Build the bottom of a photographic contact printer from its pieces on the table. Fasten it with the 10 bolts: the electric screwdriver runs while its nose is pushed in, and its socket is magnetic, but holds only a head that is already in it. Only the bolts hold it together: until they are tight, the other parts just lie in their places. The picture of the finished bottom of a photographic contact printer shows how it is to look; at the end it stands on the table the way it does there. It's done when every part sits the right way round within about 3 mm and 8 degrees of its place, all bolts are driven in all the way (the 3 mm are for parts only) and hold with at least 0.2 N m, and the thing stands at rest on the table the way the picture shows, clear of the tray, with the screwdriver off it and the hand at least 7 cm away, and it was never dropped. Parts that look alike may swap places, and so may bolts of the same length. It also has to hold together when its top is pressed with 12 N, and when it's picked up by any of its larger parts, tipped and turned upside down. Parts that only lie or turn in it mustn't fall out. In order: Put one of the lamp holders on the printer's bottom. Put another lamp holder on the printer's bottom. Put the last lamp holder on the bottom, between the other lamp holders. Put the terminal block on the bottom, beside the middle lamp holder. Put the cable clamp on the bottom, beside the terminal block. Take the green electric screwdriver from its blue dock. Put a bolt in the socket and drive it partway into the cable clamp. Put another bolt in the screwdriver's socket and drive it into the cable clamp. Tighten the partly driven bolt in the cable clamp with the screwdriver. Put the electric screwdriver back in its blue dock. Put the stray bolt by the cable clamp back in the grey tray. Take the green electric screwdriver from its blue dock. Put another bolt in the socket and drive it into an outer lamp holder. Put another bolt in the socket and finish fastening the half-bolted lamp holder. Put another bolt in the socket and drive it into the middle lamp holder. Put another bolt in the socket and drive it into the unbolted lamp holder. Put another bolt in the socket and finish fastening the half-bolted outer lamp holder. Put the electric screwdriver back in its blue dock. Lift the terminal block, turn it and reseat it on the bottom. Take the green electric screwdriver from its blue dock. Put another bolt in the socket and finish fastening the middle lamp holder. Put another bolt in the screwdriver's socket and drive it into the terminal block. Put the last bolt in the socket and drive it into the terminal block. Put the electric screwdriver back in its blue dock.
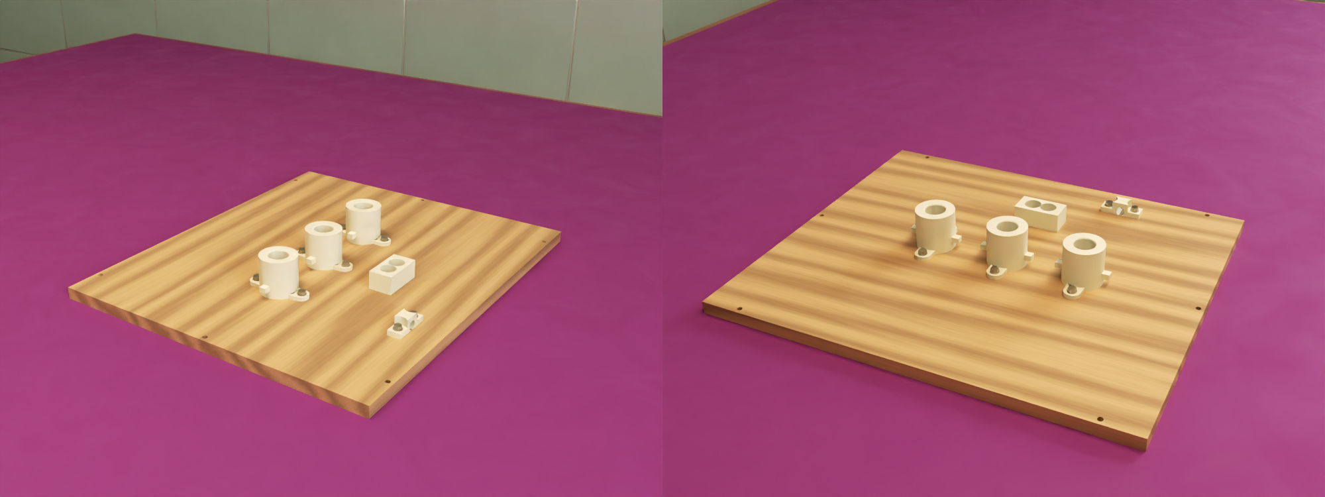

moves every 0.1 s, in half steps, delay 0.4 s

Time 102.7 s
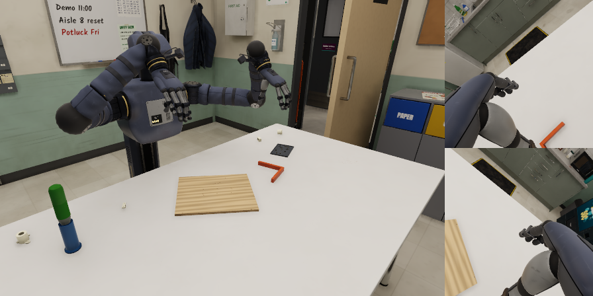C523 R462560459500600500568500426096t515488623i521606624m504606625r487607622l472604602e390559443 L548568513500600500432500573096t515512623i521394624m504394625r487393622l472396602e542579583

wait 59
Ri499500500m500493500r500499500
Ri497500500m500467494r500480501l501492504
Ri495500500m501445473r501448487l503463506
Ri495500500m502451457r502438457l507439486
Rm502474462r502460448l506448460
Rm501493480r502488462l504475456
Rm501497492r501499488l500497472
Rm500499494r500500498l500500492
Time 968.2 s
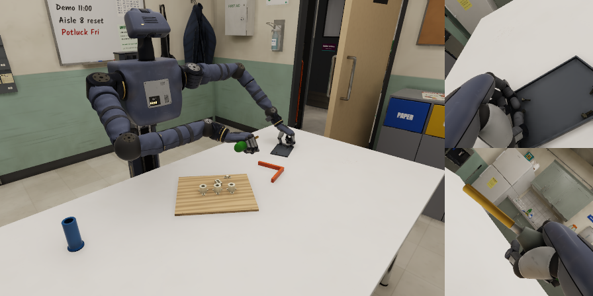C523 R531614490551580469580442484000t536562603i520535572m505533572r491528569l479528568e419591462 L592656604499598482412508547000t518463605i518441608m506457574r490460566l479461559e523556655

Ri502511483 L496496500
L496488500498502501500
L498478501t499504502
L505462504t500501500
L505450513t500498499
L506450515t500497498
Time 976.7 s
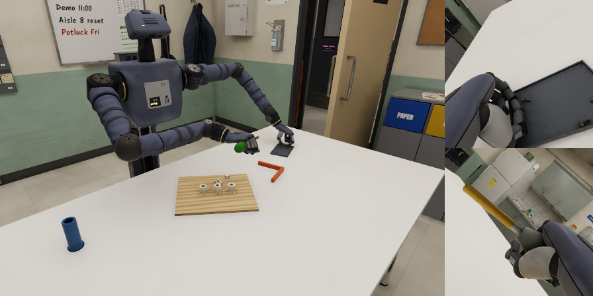C523 R531615489552580469580442484000t536562603i519535572m505533572r491528569l479528568e419591462 L591654603500598482407507537000t518460605i519447607m507456566r490459559l478460553e522556657

L460442435492506511500
L456442433491506514500
L453440432489506514500i500501500
L450444429489508514500
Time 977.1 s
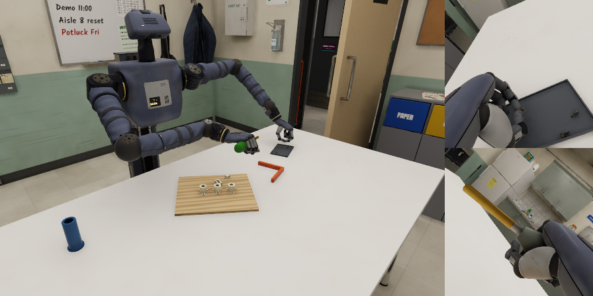C523 R531615489552580469580442484000t536562603i519535572m505533572r491528569l479528568e419591462 L586645596495597478408504538000t518460605i519447607m507456566r490459559l478460553e519551659

L451450428491508514500
L452462426489508514500t500498499i500502499
L453476423489508514500
L451492422489508514500
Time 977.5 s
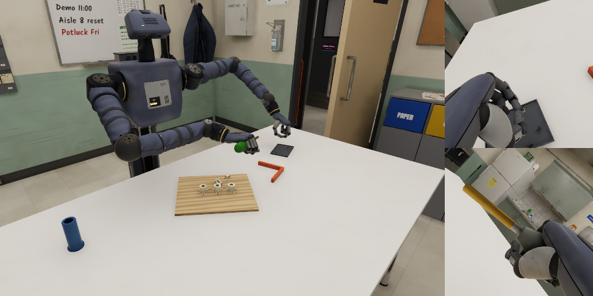C523 R531615489552580469580442484000t536562603i519535572m505533572r491528569l479528568e419591462 L576632581485595472409498542000t518460605i519447607m507456566r490459559l478460553e517549660

Ri502511482 L448506421489508514500
L446518418488508515500
L448524417489508517500
L451526419489506514500
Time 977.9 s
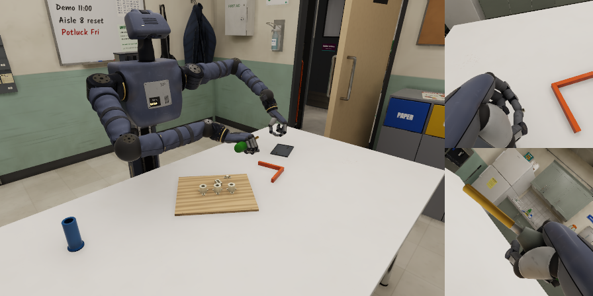C523 R531615489552580469580442484000t536562603i519535572m505533572r491528569l479528568e419591462 L566625565474591467413492548000t518460605i519447607m507456566r490459559l478460553e519550659

L457520430490506512500
L463514442492506511500
L473510462495504507500
L484508477496502505500
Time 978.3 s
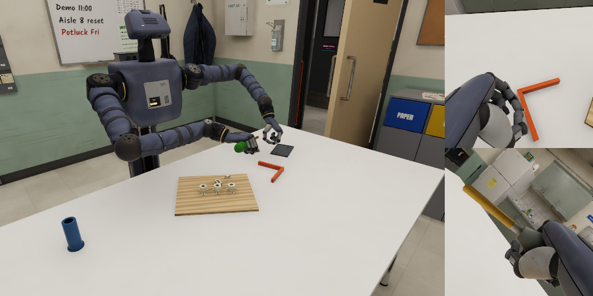C523 R531615489552580469580442484000t536562603i519534572m505533572r491528569l479528568e419591462 L554629548461584462417486554000t518460605i519447607m507456566r490459559l478460553e526557652

L493504490
hold
L498498501
hold
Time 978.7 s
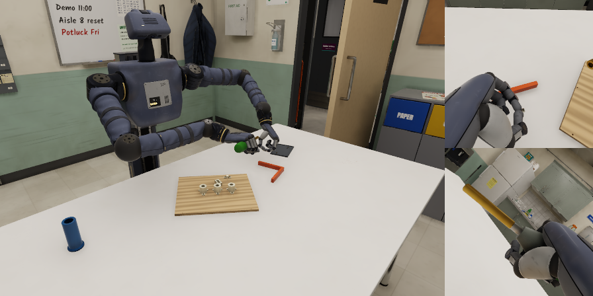C523 R531615489552580469580442484000t536562603i519534572m505533572r491528569l479528568e419591462 L547632536454579460420483557000t518460605i519447607m507456566r490459559l478460553e530564645

hold
hold
Ri503511483
hold
hold
Ri502511483l499513478
hold
Li500501500
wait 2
Li500502499
hold
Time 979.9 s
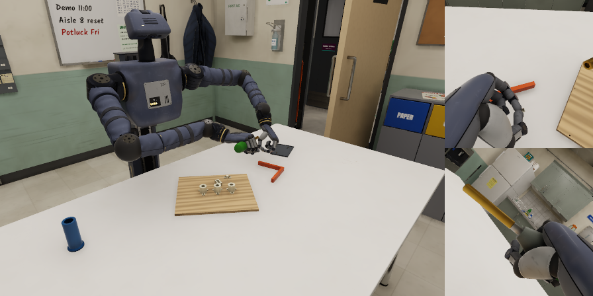C523 R531615489552580469580442484000t536562603i520534572m505533572r491528569l479528568e419591462 L547632536454579459420483558000t518460605i519447607m507456566r490459559l478460553e531565644

hold
hold
hold
Rr499514482 L500500500501500502500
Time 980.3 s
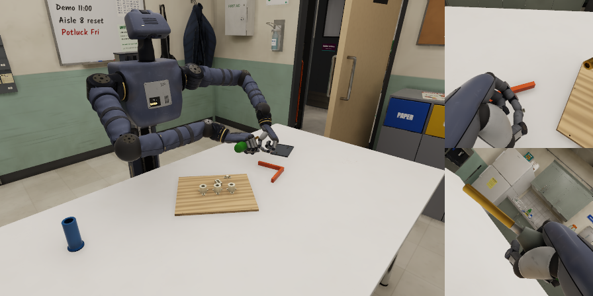C523 R531615489552580469580442484000t536562603i520534572m505533572r491528569l479528568e419591462 L547632536454579459420483558000t518460605i519447607m507456566r490459559l478460553e531565644

R501500506495500498500 L500500500505502506500
R505504513489500497500 L500498500511506512500
R509512522481502494500 L500498500516512523500e516504474
R516516530473502491500 L500500500522516534500
R517520541468502490500 L499498498520514530500
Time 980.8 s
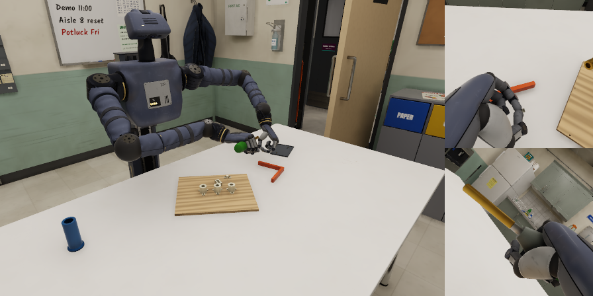C523 R531615489552579469580442485000t536562603i520534572m505533572r492528569l479528568e419591462 L547632536453578460420482558000t518460605i519447607m507456566r490459559l478460553e531565644

R517520545467502488500r498514482 L498498501514510522500
R512518541474502489500i501511483e527514538 L498498501508506512500
R510512533480500492500 L498498501
R507504519488500495500
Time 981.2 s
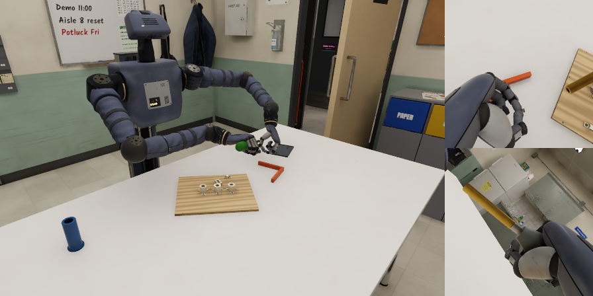C523 R534617494556570456576436494000t536562603i520534572m505533572r492528569l479528568e423595466 L546632536436572475431460561000t518460605i519447607m507456566r490459559l478460553e534566639

R505502509i502511483
hold
hold
hold
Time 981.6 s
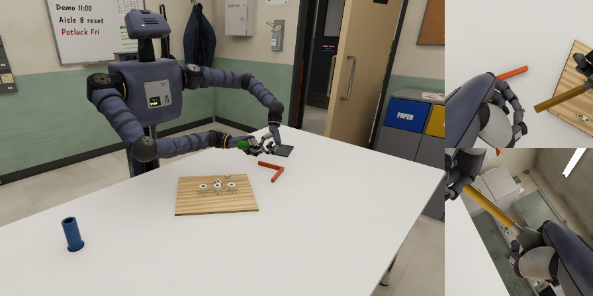C523 R537621501560557444571430506000t536562603i519535572m505533572r491528569l479528568e428598474 L546631537430568481437452561000t518460605i519447607m507456566r490459559l478460553e536568634

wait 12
Lt501498499
hold
hold
hold
hold
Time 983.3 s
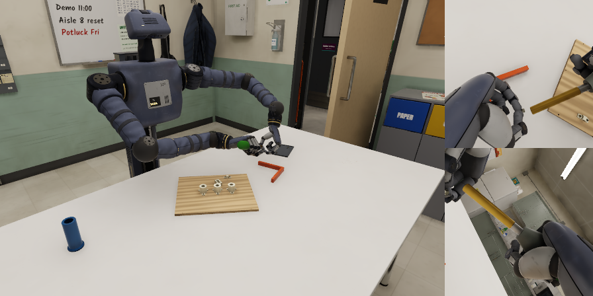C523 R538621502560556443571430506000t536562603i519535572m505533572r491528569l479528568e429599476 L546631537430569481436452561000t518460605i519447607m507456566r490459559l478460553e536568634

hold
hold
hold
hold
Rl498513478
hold
hold
hold
Rl499513478
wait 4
R497504499504500503500
R500516496509500504500
R501530493517500507500
R501542493525498509500
R499540494524498508500
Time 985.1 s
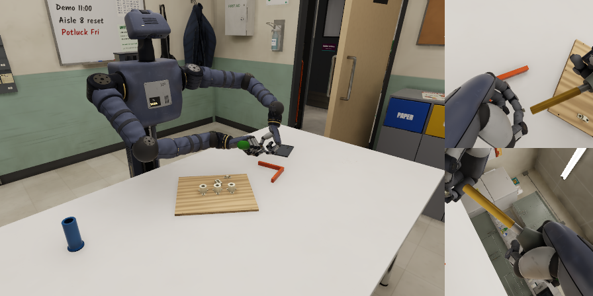C523 R538621502560556443571430506000t536562603i519535572m505533572r491528569l479528568e429599476 L546631537430569481436452561000t518460605i519447607m507456566r490459559l478460553e536568634

R501530497517500507500
R502514504509500504500
R502504508
R501500506
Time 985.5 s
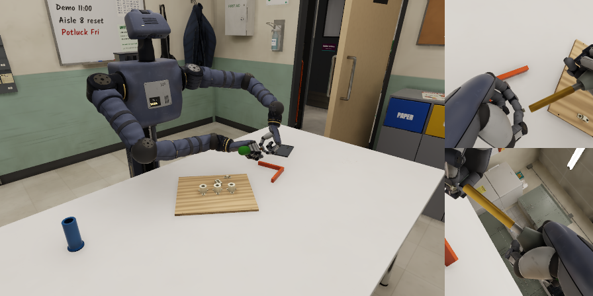C523 R538627501558565451574432498000t536562603i519535572m505533572r491528569l479528568e428601476 L546631537430569481436452561000t518460605i519447607m507456566r490459559l478460553e536568634

Re505492497
Ri503511483
hold
hold
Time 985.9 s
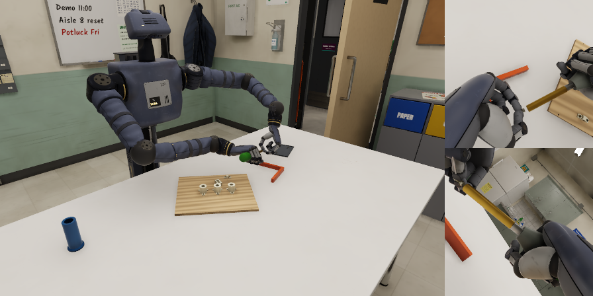C523 R538632501557570456575435493000t536562603i519535572m505533572r491528569l479528568e427603477 L546631537430569481436452561000t518460605i519447607m507456566r490459559l478460553e536568634

Lt500498499
hold
Ri502511483
hold
hold
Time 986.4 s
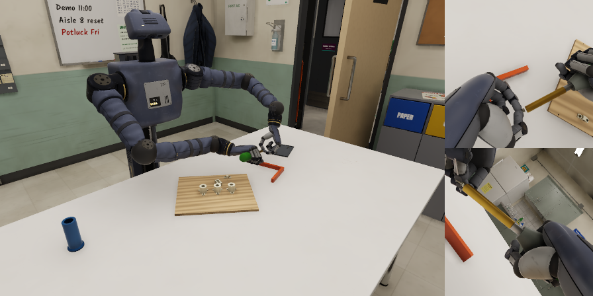C523 R538632502557570456575435493000t536562603i520534572m505533572r491528569l479528568e428602477 L546631537430569481436452561000t518460605i519447607m507456566r490459559l478460553e536568634

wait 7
R500496500l499513478
Ri501511484
hold
hold
hold
hold
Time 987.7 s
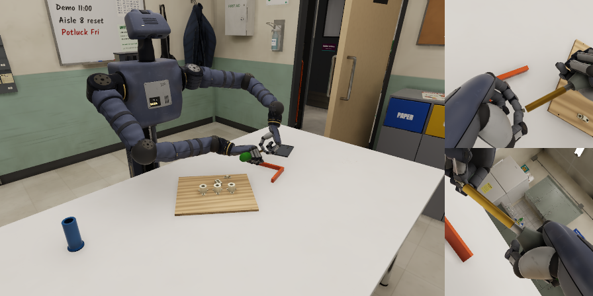C523 R539632501557570456575435493000t536562603i520534572m505533572r491528569l479528568e428602477 L546631537430569481436452561000t518460605i519447607m507456566r490459559l478460553e536568634

hold
Ri502511483
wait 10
R499498503
R500500504m500510485
R501500506
R501498506
R501498506
R500498504
L498498501
L501498502
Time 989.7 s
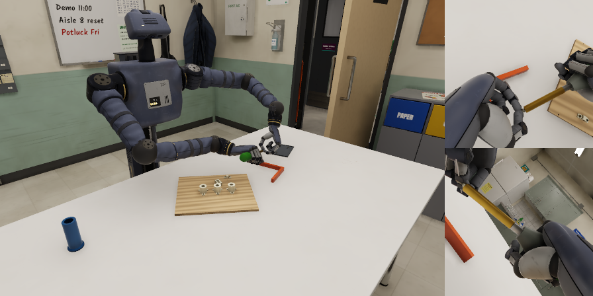C523 R539632502556570456575435493000t536562603i519535572m506533572r491528569l479528568e428602477 L546631537430569481436452561000t518460605i519447607m507456566r490459559l478460553e536568634

Ri502511483 L503500505
L506502511
L508504516
Rm500510484 L509504518
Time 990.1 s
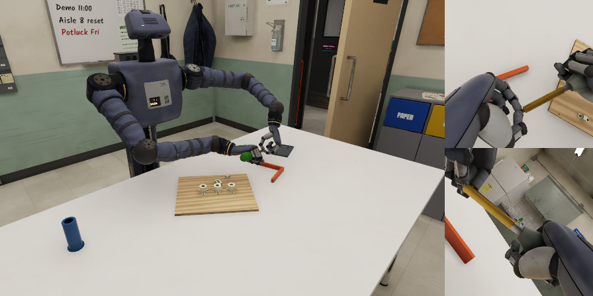C523 R539632503557570456575435493000t536562603i519535572m506533572r491528569l479528568e428603478 L546632537430569481436452561000t517460605i519447607m507456566r490459559l478460553e535568634

L507504514
L506502511
L501500506
hold
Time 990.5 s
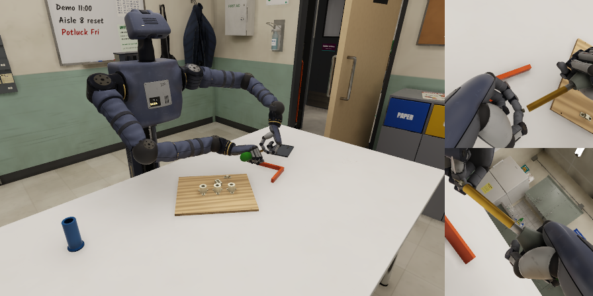C523 R539633503557570456575435493000t536562603i519535572m506533572r491528569l479528568e428603478 L547632539430569481436452561000t517460605i519447607m507456566r490459559l478460553e535568635

hold
hold
hold
hold
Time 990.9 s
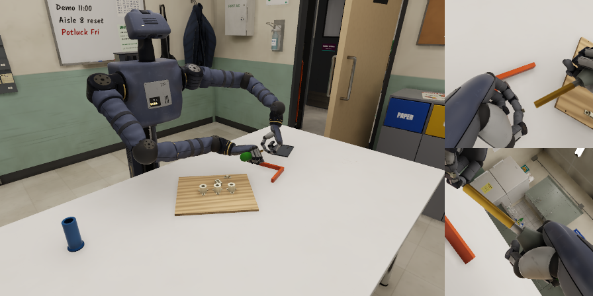C523 R539632503557570456575435493000t536562603i519535572m506533572r491528569l479528568e428603478 L548633541430569480436452561000t517460605i519447607m507456566r490459559l478460553e535567637

R495482498492500497500
R492460497481500494500
R490448498476502492500
R488446499474502493500e507480487
R491462500482500496500
L498498496
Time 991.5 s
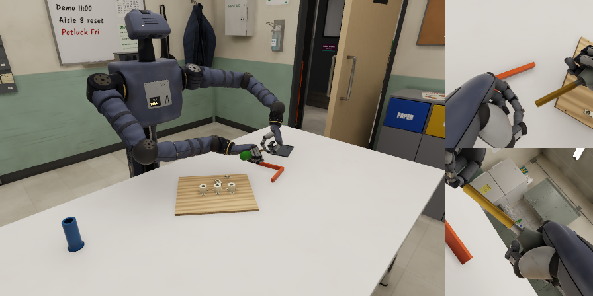C523 R539630502558567453574433496000t536562603i519535572m506533572r491528569l479528568e428602478 L548633541430569481436452561000t517460605i519447607m507456566r490459559l478460553e534567637

L494496492
R500498500 L491496487
Rl498513478 L492496484
L492494484t501497499
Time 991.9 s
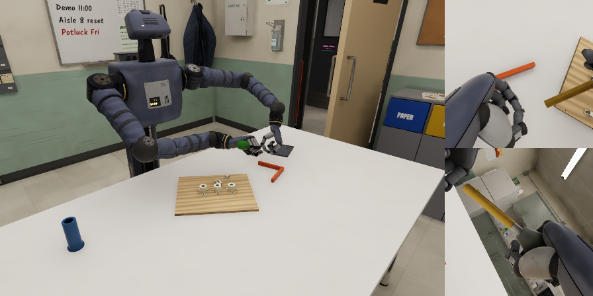C523 R537621502561556444571430506000t536562603i519535572m506533572r491528569l479528568e429599475 L548633541430569481436452561000t517460605i519447607m507456566r490459559l478460553e534567637

L493494486
L494496489
Rl499513478
L497500499
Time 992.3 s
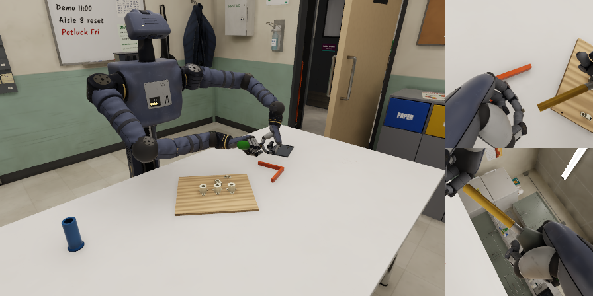C523 R537621502560556444571430506000t536562603i519535572m506533572r491528569l479528568e429599475 L547632538430569481436452561000t517460605i519447607m507456566r490459559l478460553e535568635

hold
hold
hold
Ri503511483
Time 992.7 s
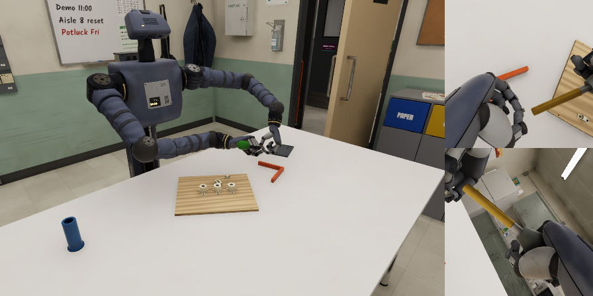C523 R537621502560556444571430506000t536562603i519535572m506533572r491528569l479528568e429599475 L546631536430569481436452561000t518460606i519447607m507456566r490459559l478460553e536568634

hold
hold
Ri502511483
hold
hold
Li500502500
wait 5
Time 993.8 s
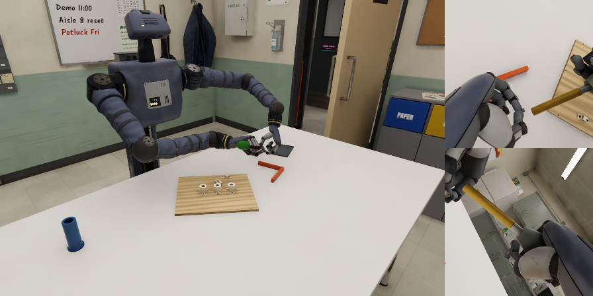C523 R537621502560556444571430506000t536562603i520535572m506533572r491528569l479528568e429599475 L546631536430569481436452561000t518460606i519447608m507456566r490459559l478460553e536568634

hold
hold
hold
hold
Rm499510484
hold
Ri501511483
Rm500510484
hold
Ri502511483
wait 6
R500500500501500502500
R503512496507498505500
R505524493514496511500
R507536487521496514500 Li501502498
R508538489523496513500
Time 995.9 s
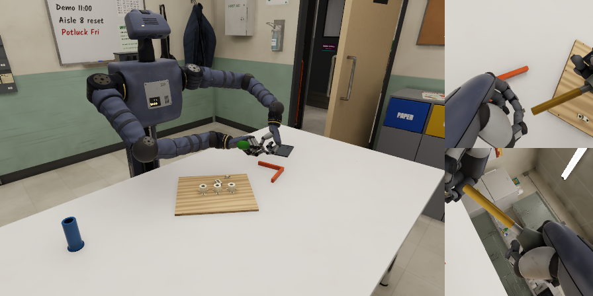C523 R537621502560556444571430506000t536562603i519535572m505533572r491528569l479528568e429599475 L546631536430569481436452561000t518460606i519447608m507456566r490459559l478460553e536568634

R507530496516496510500
R505516502510496506500e504494500 Li500502499
R504504507l499513478
R503498505
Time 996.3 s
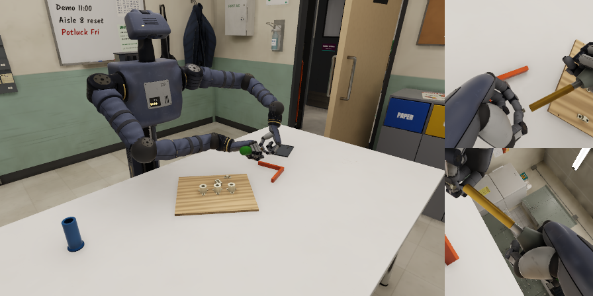C523 R539627500557566452576435500000t536562603i519535572m505533572r491528569l479528568e428600475 L546631536430569481436452561000t518460606i519447608m507456566r490459559l478460553e536568634

R500498504
hold
hold
hold
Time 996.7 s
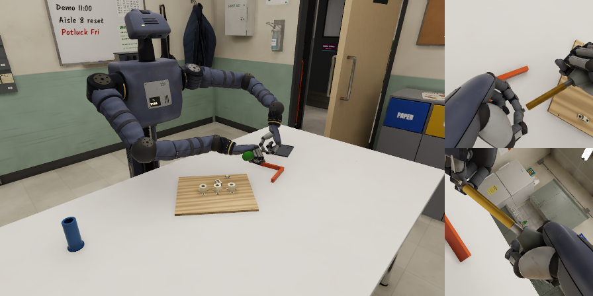C523 R540631501556571457578437498000t536562603i519535572m505533572r491528569l479528568e428600475 L546631536430569481436452561000t518460606i519447608m507456566r490459559l478460553e536568634

hold
hold
Rm500510484
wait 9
R499498503
R500498504
R502500508
R502500508
R501498506
hold
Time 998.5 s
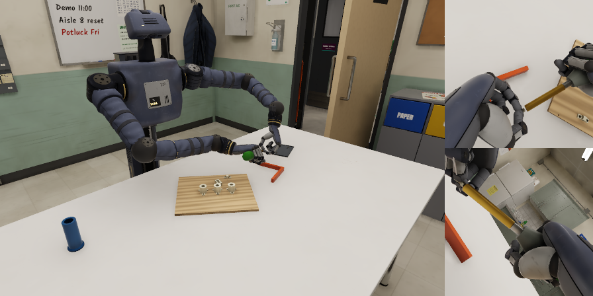C523 R540631501556571457578437498000t536562603i519535572m505533572r491528569l479528568e428600475 L546631536430569481436452561000t518460606i519447608m507456566r490459559l478460553e536568634

hold
Ri503511483 L501500502
L503502505
L504504512
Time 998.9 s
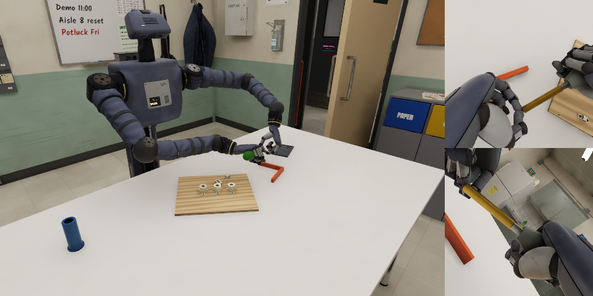C523 R541632502556571457578437498000t536562603i519535572m505533572r491528569l479528568e429600476 L546632537430569481436452561000t518460606i519447608m507456566r490459559l478460553e536568634

Ri502511483 L507504517
L507504519
L506502515i500502500
L504502512i500502499
